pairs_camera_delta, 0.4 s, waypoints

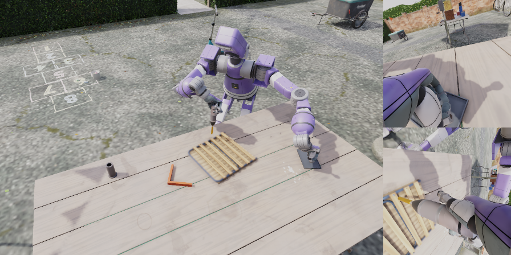R 149 -58 1367, 25 95 -16, 79 -11 61, 0, tips 71 93 79, 21 37 84, 5 38 73, -12 43 47. L 692 194 1362, 22 87 44, -72 45 -53, 0, tips 18 -41 106, 19 -54 107, 7 -43 67, -10 -41 60. Base. Camera 1063, -1 -76 -64

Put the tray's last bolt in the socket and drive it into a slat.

R: position x=+48 y=-22 z=-25 rotation rx=+0.9 ry=+8.2 rz=-1.3 thumb thumb_x=-6 thumb_y=+3 thumb_z=+2 index index_x=+0 index_y=-1 index_z=-5 middle middle_x=+1 middle_y=+1 middle_z=-7 ring ring_x=-1 ring_y=+3 ring_z=-1 | L: position x=-35 y=-50 z=-12 rotation rx=-4.1 ry=-12.1 rz=+5.6 thumb thumb_x=+0 thumb_y=-2 thumb_z=-1 index index_x=+0 index_y=+2 index_z=-1 middle middle_x=+0 middle_y=+0 middle_z=+0 ring ring_x=+0 ring_y=+0 ring_z=+0 | base forward=+0 left=+0 turn_left=+0.0
